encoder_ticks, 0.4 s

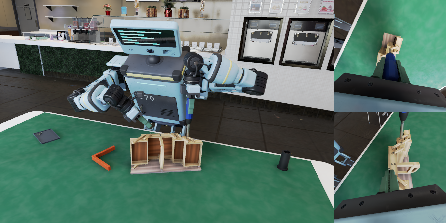R joints 105 14 -66 93 106 -77 129, 437 92 947, -34 62 -71, 82 56 9, 2. L joints 141 60 -82 121 113 -106 1, 401 269 1036, 0 0 -100, 91 42 0, 28. Torso joints 346. Base. Camera 1278 437 1386, -89 -27 -38, -31 95 3
3245,2207,1297,3103,3254,1166,3511,2,3657,2725,1119,3427,3329,842,2057,28,346,0,0,2048

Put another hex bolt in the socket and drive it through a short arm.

3226,2174,1264,3095,3226,1197,3591,0,3652,2727,1116,3431,3325,846,2056,0,346,0,0,2048
